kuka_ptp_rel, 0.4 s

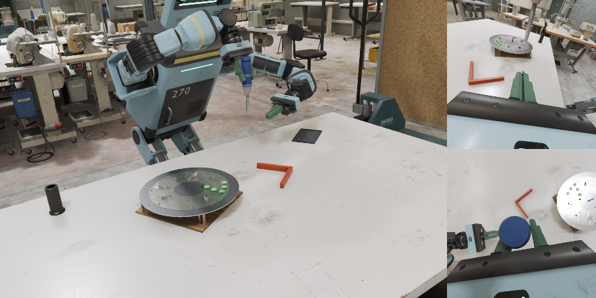R joints 142 23 -82 105 -96 97 -98, 520 -56 329, 50 0 -87, 0 -100 0, 34. L joints 94 47 -73 100 -41 43 -73, 518 61 158, -1 -96 -26, -100 1 -1, 2. Torso joints 353. Base. Camera 1489 -1026 645, -69 60 -39, 67 74 -6

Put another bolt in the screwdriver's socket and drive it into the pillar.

R: PTP_REL {A1 0.82, A2 -10.49, A3 -1.14, A4 -8.93, A5 -0.46, A6 -0.59, A7 1.68}
R: GRIP(0.0)
L: PTP_REL {A1 -0.12, A2 -0.07, A3 -0.02, A4 -0.12, A5 0.02, A6 0.03, A7 -0.10}
L: GRIP(0.0)
SET_torso({t1 1.1})
